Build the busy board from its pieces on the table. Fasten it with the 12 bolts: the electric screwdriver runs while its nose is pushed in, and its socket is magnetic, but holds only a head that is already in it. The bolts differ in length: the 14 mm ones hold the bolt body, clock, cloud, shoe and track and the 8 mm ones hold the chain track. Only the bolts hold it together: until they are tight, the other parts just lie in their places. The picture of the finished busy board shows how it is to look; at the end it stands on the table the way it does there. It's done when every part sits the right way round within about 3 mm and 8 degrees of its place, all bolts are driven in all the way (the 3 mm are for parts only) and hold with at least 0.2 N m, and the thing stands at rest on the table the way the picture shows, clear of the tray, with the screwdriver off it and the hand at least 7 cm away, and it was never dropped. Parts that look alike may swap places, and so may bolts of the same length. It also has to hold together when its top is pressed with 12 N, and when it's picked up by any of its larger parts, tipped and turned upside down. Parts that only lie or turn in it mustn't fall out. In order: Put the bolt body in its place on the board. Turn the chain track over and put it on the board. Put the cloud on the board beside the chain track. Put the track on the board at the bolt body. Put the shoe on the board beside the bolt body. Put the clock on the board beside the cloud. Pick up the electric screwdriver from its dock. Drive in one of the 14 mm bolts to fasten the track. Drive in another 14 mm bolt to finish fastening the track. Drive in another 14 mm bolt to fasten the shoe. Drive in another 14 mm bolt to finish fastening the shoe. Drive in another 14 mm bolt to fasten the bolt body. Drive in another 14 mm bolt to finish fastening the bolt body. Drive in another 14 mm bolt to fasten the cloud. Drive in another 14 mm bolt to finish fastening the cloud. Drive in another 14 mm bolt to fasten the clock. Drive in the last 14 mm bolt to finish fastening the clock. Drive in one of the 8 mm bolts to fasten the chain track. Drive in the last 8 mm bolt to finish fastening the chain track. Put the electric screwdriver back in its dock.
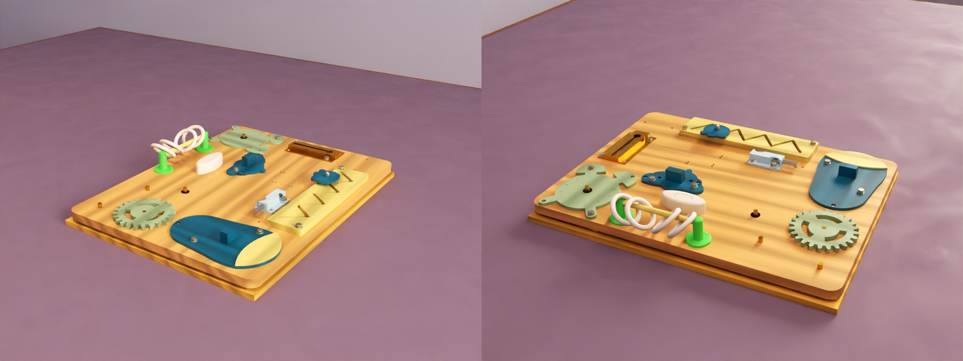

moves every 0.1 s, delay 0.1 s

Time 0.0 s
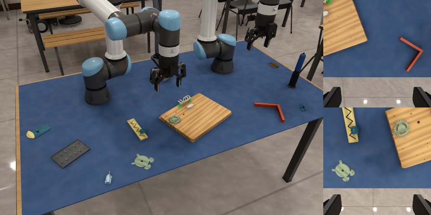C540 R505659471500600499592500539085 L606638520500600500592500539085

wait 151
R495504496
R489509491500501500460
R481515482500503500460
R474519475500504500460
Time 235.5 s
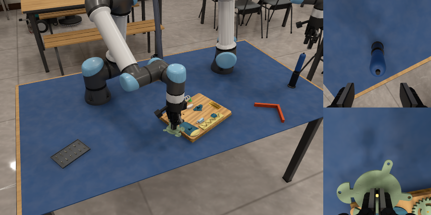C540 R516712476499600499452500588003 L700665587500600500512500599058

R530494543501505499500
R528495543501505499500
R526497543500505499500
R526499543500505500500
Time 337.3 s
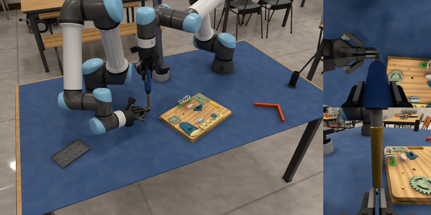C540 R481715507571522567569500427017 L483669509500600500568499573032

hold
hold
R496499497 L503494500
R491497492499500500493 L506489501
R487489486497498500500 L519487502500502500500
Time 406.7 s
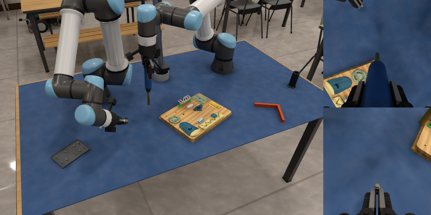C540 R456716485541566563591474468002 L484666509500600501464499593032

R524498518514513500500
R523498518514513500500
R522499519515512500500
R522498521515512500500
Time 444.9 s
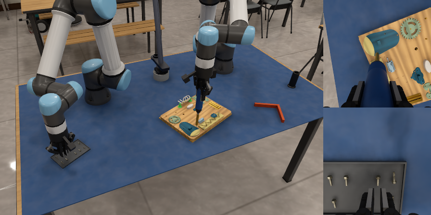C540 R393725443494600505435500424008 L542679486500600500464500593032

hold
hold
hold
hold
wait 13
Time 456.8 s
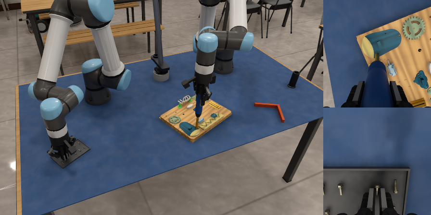C540 R393730442494600505435500424006 L542686486500600500464500593032

hold
hold
L500506501
hold
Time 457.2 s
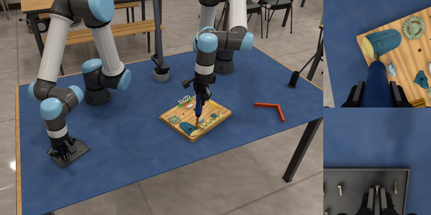C540 R393730442494600505435500424006 L542686486500600500464500593032

hold
hold
hold
hold
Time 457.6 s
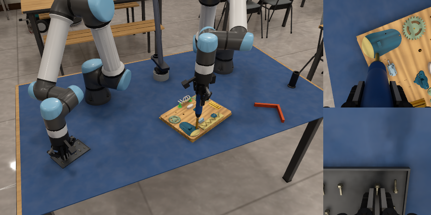C540 R393730442494600505435500424006 L542686486500600500464500593032

hold
hold
R500501500500500500494
hold
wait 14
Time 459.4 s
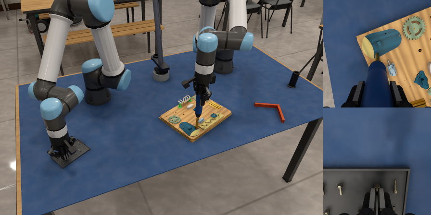C540 R393730442494600504435500424002 L542686486500600500464500593032

hold
hold
hold
hold
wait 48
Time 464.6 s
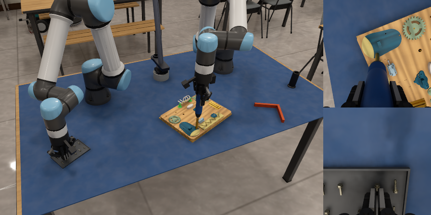C540 R393730442494600504435500424002 L542686486500600500464500593032

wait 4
R500500500
R501495500 L501500501
R502487500 L501493501
R509481506500497497500 L500480502
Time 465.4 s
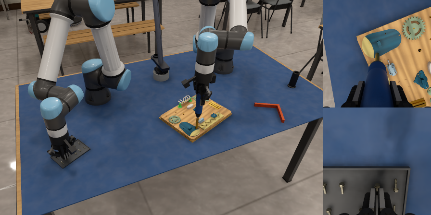C540 R394727442494600504435500424002 L543685486499600500464500593032

R519480515501494492500 L497465503
R525485520501492488500 L485458506
R527491521501490486500 L471463509
R529495520501489485500 L460472513
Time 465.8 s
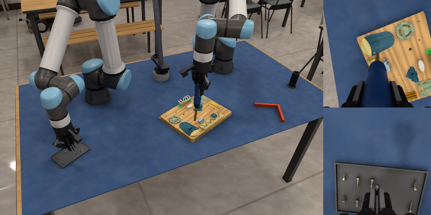C540 R402721449506600505443507418002 L538671489500600500464500593032

R531496520501488484500 L453480516
R529496520501488484500 L452486517
R528494520501489484500 L452487517
R528495520501489485500 L453488517
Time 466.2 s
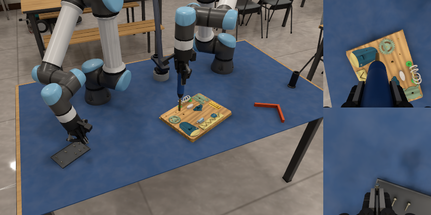C540 R415719457527596508462518409002 L518663496500600500464500593032

R529498520501488485500 L453490517
R530499520502488484500 L453493517
R530497518502489484500 L454497517
R530497517501489484500 L457501515
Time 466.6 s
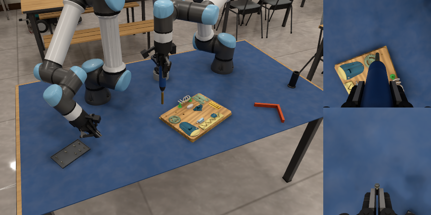C540 R428718466545588516483526405002 L498660504500600500464500593032

R529498517501488484500 L463505513
R529499517501488484500 L477509508
R529499517501489484500 L490511504
R529499517501489484500 L497510501
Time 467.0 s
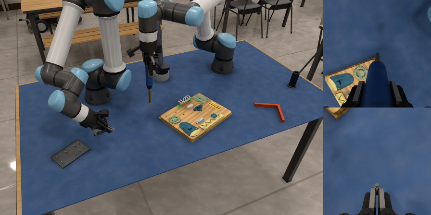C540 R441717473560576525506527404002 L485663509500600500464500593032

R528498518501488484500 L500506499
R526498520501488484500 L501503499
R526498521501489484500
R527498521501489485500
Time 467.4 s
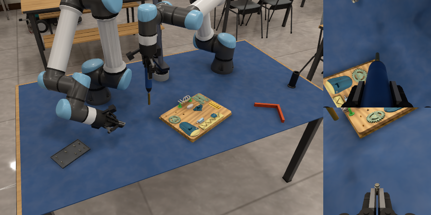C540 R455716482571558539531523408002 L484666509500600500464500593032

R528498521501488485500
R527499522501488485500
R526500523501489484500
R525500524501489484500
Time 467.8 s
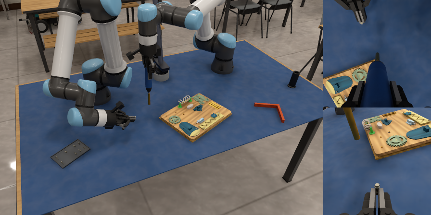C540 R465716490574544551549516414002 L484665509500600500464500593032

R524500525502489485500
R523499524502489486500
R521498522501491487500
R517498518500494491500
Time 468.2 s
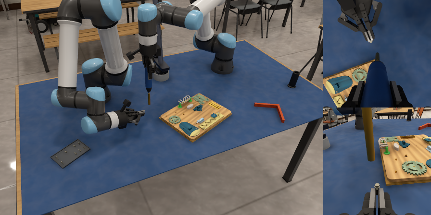C540 R476715501572527563565504424002 L484666509500600500464500593032

R512499514500497495500
R507500509
R504500506
R503499502
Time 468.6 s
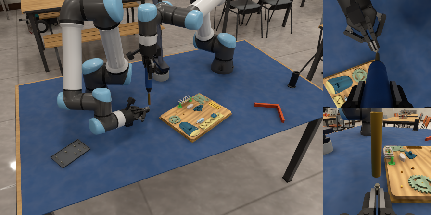C540 R481715506571523566568500427002 L484666509500600500464500593032

hold
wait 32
L500499499
L499500497
L499501497
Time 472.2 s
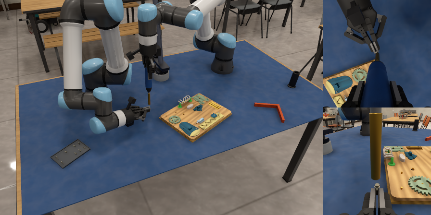C540 R481715506571523566568500427002 L484665509500600500464500593032

L500501499
L500502500
L500503500
L500504500
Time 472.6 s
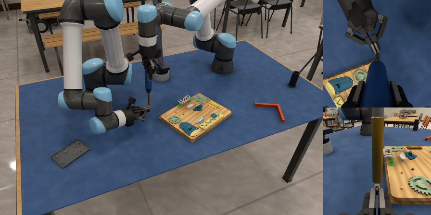C540 R481715506571523566568500427002 L484666508500600500464500593032

L500504500
L500502500500502500500
L501501501500505500500
L501500500500509500500
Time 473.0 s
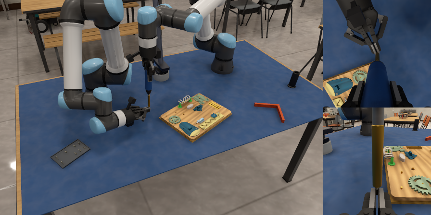C540 R481715506571523566568500427002 L484668508500600500465500594032

L501500499500513500500
L500499498500515500500
L499499498500515500500
L498499499500517500500
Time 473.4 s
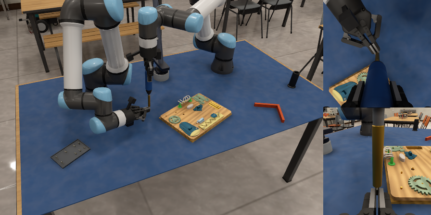C540 R481715506571523566568500427002 L484668508499600501482499598032

L498499502499518500500
L498499502499524500500
L499500500500533500500
L500500498501540500500
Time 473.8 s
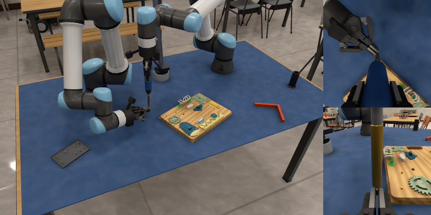C540 R481715506571523566568500427002 L484668508500600500512500599032

L500500500500543500500
L501500499500545501500
L500500499500546500500
L500500500500543500500
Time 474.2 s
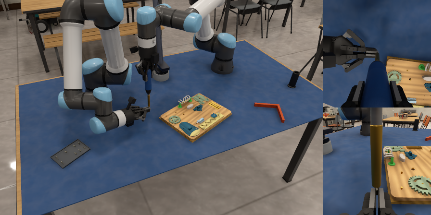C540 R481715506571523566568500427002 L484668508500600501570500571032

L500499500500539500500
L500500500500523500500
L500500500500497500500
L501500500500478500500
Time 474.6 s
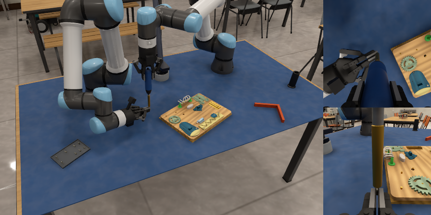C540 R481715506571523566568500427002 L484668508500600501597500526032

L501500500500472500500
L500500500500472500500
L500500500500473500500
L500500500500479500500
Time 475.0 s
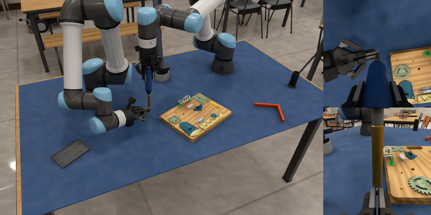C540 R481715506571523566568500427002 L484668508500600501581500559032

L500500500500491500500
hold
hold
hold
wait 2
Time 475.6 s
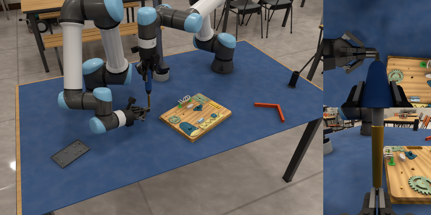C540 R481715506571523566568500427002 L484668508500600501568499573032

hold
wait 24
L500499500500498500500
L501500501500497500500
L501500501500495500500
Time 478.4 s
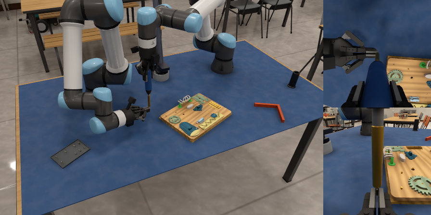C540 R481715506571523566568500427002 L484668508500600501567499574032

L500500501500491500500
L499500500500490500500
L499500499500490500500
L500499499500489500500
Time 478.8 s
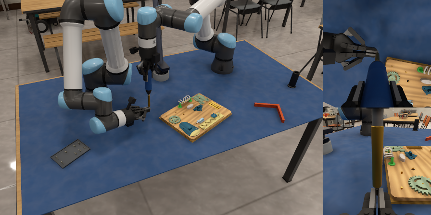C540 R481715506571523566568500427002 L484668508500600501557500582032

L501499499500489500500
L501500499500485500500
L501500500500478500500
L501500502499474500500
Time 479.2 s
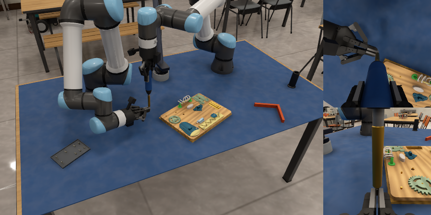C540 R481715506571523566568500427002 L484668508500600501538499593032

R499499500501499499500 L500499502499472500500
L499499500500470499500
R500500500500500500500 L499500499501470499500
L501500500500473500500
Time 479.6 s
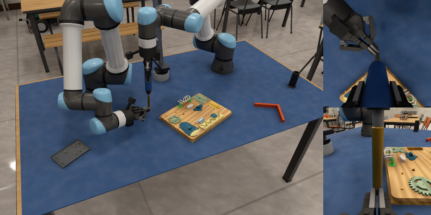C540 R481715506571522567569500427002 L484668508500600501495499600032

L501499502499476500500
L501498500500490500500
L499499500500511499500
L501499500500524500500
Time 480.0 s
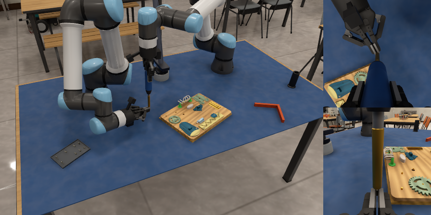C540 R481715506571522567568500427002 L484668508499600500472499596032

L501499500500527500500
L501499498501527500500
L499499500500527499500
L499499500500520499500
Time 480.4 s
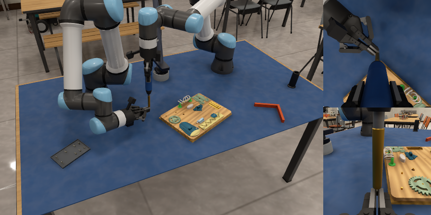C540 R481715506571522567568500427002 L484669508499600501513499599032

L499499500500509499500
hold
hold
hold
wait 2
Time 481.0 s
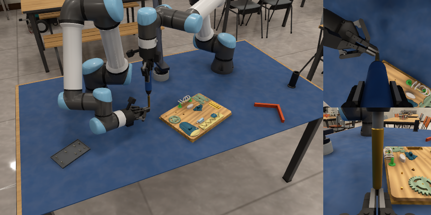C540 R481715506571522567568500427002 L484669508500600501526499597032

hold
hold
hold
hold
hold
L501499500
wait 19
R500500500500500500514
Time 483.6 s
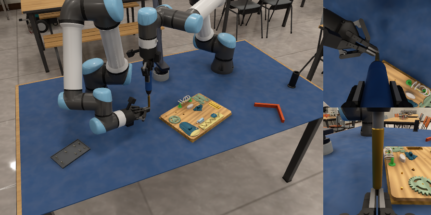C540 R481715506571522567568500427002 L484669508499600501526499597032

R500500500500500500510
hold
hold
R498500498 L500498500
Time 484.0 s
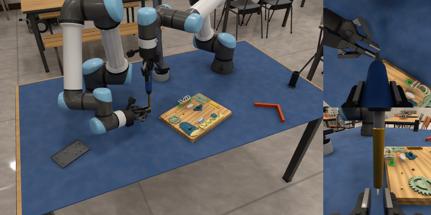C540 R481715506571522567568500427016 L484668508500600501526499597032

R493498495 L499495500
R489496490 L499492500
R485495486 L500492500
R485496486 L500494500
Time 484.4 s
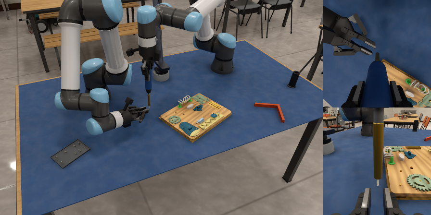C540 R478714503571522567568500427016 L484666508500600501526499597032

R489496489
R494498492
R497499497 L500499500
hold
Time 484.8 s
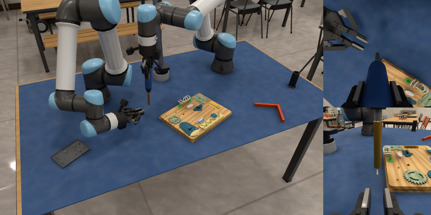C540 R473712499571522567568500427016 L484666508500600501526499597032

R500500500
hold
hold
hold
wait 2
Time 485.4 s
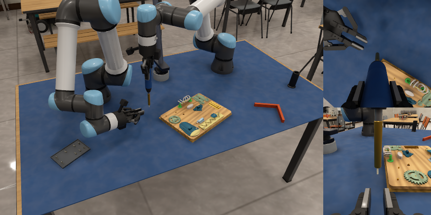C540 R473712499571522567568500427016 L484666508500600501526499597032

hold
hold
hold
hold
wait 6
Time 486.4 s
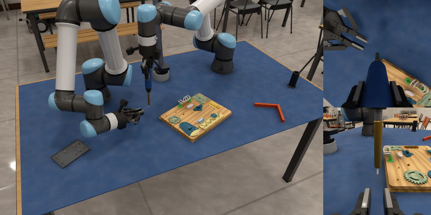C540 R473712499571522567568500427016 L484666508500600501526499597032

hold
hold
hold
hold
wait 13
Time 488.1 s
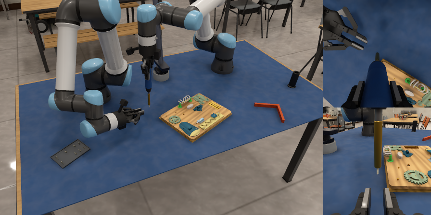C540 R473712499571522567568500427016 L484666508500600501526499597032

hold
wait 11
R497499498 L501496499
R492497493 L503490499
R486493486500501502493 L512488495500496500500
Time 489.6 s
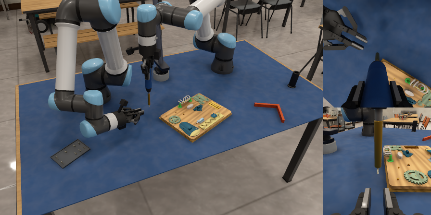C540 R473712499571522567568500427016 L484665508500600501526499597032

R479487480500503505500 L525493487500490500500
R476486477500505508500 L536500482500486500500
R477489478499508512500 L543504479500483500500
R479494483499510514500 L543506478500482500500
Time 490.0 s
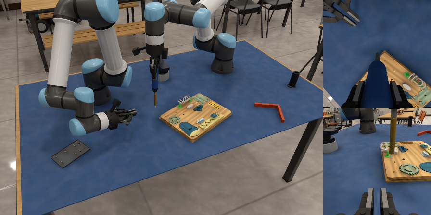C540 R464707491572528563565504424008 L494663503500600501513499599032

R479497484499510515500 L544509479500482500500
R479499485500510515500 L542511482499482500500
R478500485500510516500 L541514482499482499500
R477502486499510516500 L536517482500484499500
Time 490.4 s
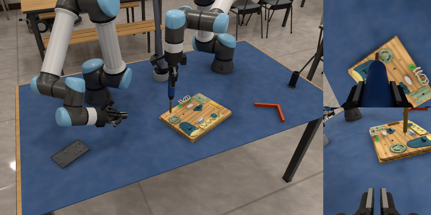C540 R454706483573544552550517415008 L513667493499600501485499599032

R477502486499510516500 L530521486500486499500
R476503486499510516500 L521520491500490500500
R476504486499511516500 L511516496
R476505487499511516500 L504510498
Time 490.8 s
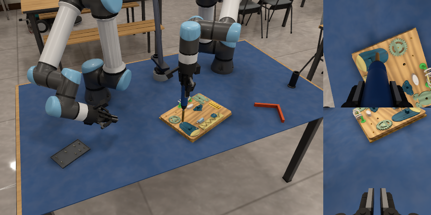C540 R444706477568561540531526408008 L526676487499600501465499594032

R475505488499510516500 L500506500
R475505489499510516500 L500503500
R476505490499510516500
R475505490499510516500 L500499500500499500500
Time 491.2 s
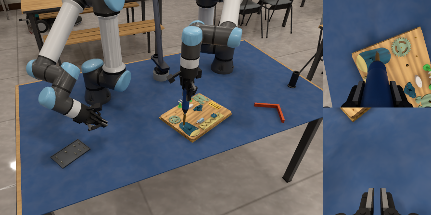C540 R433708472558576530509531405008 L527679486500600501465499593032

R475505490499510516500
R475505490499510516500
R474505489499510516500
R474506489499510516500
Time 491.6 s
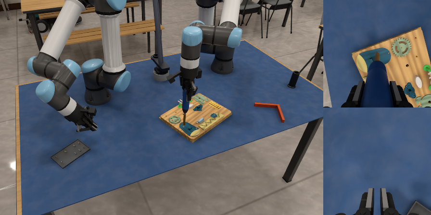C540 R421710468543588521487530405008 L527679486500600501464499593032

R475506489499510516500
R476506489499510516500
R476507489499510516500
R476507488499510516500
